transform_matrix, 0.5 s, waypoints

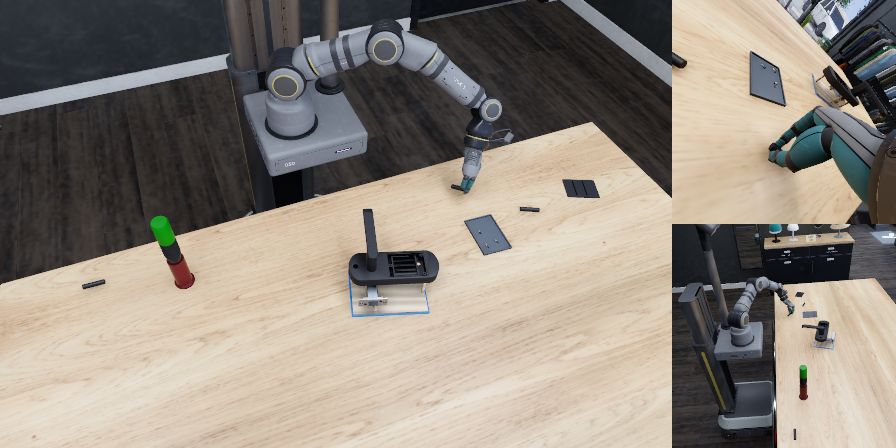R 388 393 782, -1 0 -100, 73 -68 -1, 1, tips 13 29 105, 14 49 106, 6 37 56. Base. Camera 1124 -264 1789, -58 22 -79, 35 94 0
matrix: 0.678 0.735 -0.007 0.388 0.735 -0.678 0.005 0.393 -0.001 -0.008 -1.000 0.782; gripper: 0.001; thumb: 0.013 0.029 0.105; index: 0.014 0.049 0.106; middle: 0.006 0.037 0.056
base: 0.000 0.000 0.000

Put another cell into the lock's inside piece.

matrix: 0.583 0.810 -0.065 0.455 0.812 -0.575 0.102 0.371 0.045 -0.112 -0.993 0.837; gripper: 0.000; thumb: 0.014 0.035 0.103; index: 0.014 0.044 0.104
base: 0.000 -0.001 0.000
